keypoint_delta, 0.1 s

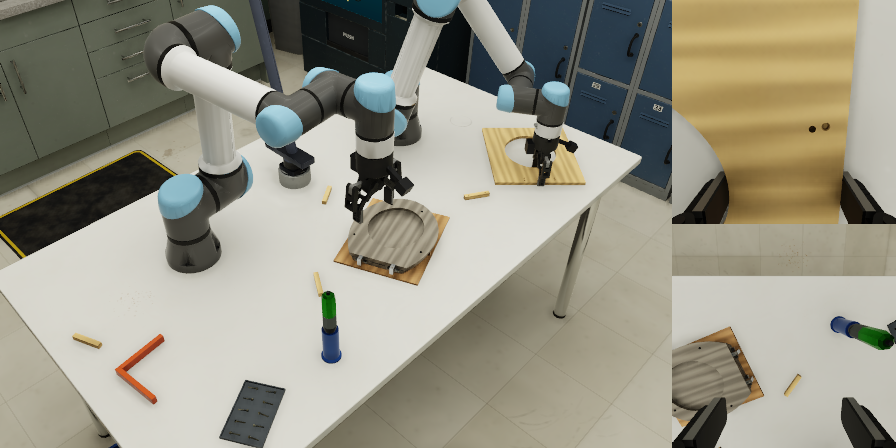R 55 861 1057, 0 100 0, -72 0 -69, 85. L 588 1187 1602, 0 100 -1, -4 -1 -100, 79. Camera 1202, -2 65 76, 100 3 0

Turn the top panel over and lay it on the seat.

R494499509509495496522505509 L500487508500497501499503478
